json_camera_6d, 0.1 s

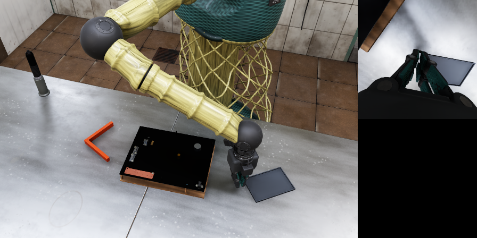R 198 197 1134, 3 65 76, 97 -21 14, 6. Base. Camera 1762, 0 -69 -73
{"arm": {"position": [0.198, 0.197, 1.134], "rotation": [-0.249, -0.728, 0.639, 0.968, -0.207, 0.142], "gripper": 0.006}, "base": [0.000, 0.000, 0.000]}

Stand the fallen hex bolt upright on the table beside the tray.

{"arm": {"position": [0.196, 0.203, 1.139], "rotation": [-0.249, -0.737, 0.628, 0.968, -0.202, 0.147], "gripper": 0.008}, "base": [0.000, 0.000, 0.000]}
